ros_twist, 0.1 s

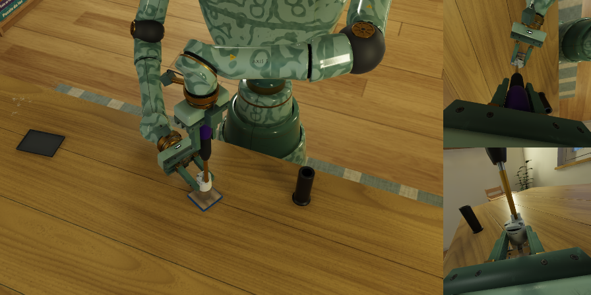R 470 -17 64, 49 86 -14, 87 -50 0, 35. L 482 -1 244, 0 -1 -100, -90 43 -1, 35. Base. Camera 1075 285 989, -60 -25 -76, -37 93 -1

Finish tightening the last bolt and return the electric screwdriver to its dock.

right_twist: {linear: {x: 0.000, y: 0.000, z: 0.000}, angular: {x: 0.00, y: 0.00, z: 0.00}}
right_gripper: {position: 0.033}
left_twist: {linear: {x: -0.005, y: 0.000, z: 0.007}, angular: {x: 0.00, y: 0.00, z: 0.00}}
left_gripper: {position: 0.025}
cmd_vel: {linear: {x: 0.000, y: 0.000}, angular: {z: 0.00}}
